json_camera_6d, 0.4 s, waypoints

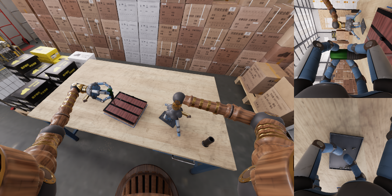R 209 181 910, 0 64 77, -97 17 -14, 10, tips 0 -15 163, 146 0 158, 0 15 163, -146 0 158. L -289 -40 827, 98 14 -10, -13 99 8, 40, tips 0 31 177, 30 2 177, -1 -28 177, -29 -1 177. Base. Head 0 50. Camera 835, 0 -64 -77
{"right": {"position": [0.209, 0.181, 0.910], "rotation": [0.227, 0.750, -0.621, -0.974, 0.175, -0.145], "gripper": 0.010, "thumb": [0.000, -0.015, 0.163], "index": [0.146, 0.000, 0.158], "middle": [0.000, 0.015, 0.163], "ring": [-0.146, 0.000, 0.158]}, "left": {"position": [-0.289, -0.040, 0.827], "rotation": [-0.115, 0.068, -0.991, -0.134, 0.988, 0.083], "gripper": 0.040, "thumb": [0.000, 0.031, 0.177], "index": [0.030, 0.002, 0.177], "middle": [-0.001, -0.028, 0.177], "ring": [-0.029, -0.001, 0.177]}, "base": [0.000, 0.000, 0.000], "head": [0.001, 0.874]}

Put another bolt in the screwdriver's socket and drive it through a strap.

{"right": {"position": [0.210, 0.193, 0.922], "rotation": [0.178, 0.758, -0.628, -0.984, 0.140, -0.110], "gripper": 0.010, "thumb": [0.000, -0.015, 0.163], "index": [0.146, 0.000, 0.158], "middle": [0.000, 0.014, 0.163], "ring": [-0.146, 0.000, 0.157]}, "left": {"position": [-0.289, -0.040, 0.827], "rotation": [-0.116, 0.067, -0.991, -0.133, 0.988, 0.083], "gripper": 0.025, "thumb": [-0.003, 0.010, 0.165], "index": [-0.001, -0.018, 0.158], "middle": [0.018, 0.002, 0.158], "ring": [0.002, 0.017, 0.157]}, "base": [0.000, 0.000, 0.000], "head": [-0.002, 0.875]}
